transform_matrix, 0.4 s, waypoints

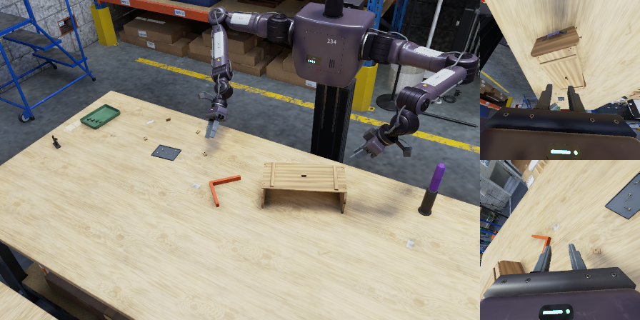R 493 -337 125, 79 11 -60, -31 -78 -55, 34. L 495 276 253, 3 -60 -80, 100 -1 4, 30. Base. Camera 1622 500 1189, -64 -40 -65, -49 87 -4
right matrix: 0.527 -0.313 0.790 0.493 -0.621 -0.776 0.106 -0.337 0.580 -0.547 -0.603 0.125; gripper: 0.034
left matrix: 0.031 0.999 0.032 0.495 0.798 -0.006 -0.603 0.276 -0.602 0.044 -0.797 0.253; gripper: 0.030
base: 0.000 0.000 0.000

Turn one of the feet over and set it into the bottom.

right matrix: 0.389 -0.418 0.821 0.489 -0.375 -0.886 -0.274 -0.362 0.842 -0.201 -0.501 0.068
left matrix: -0.056 0.996 0.065 0.494 0.761 0.085 -0.643 0.291 -0.646 0.014 -0.763 0.262
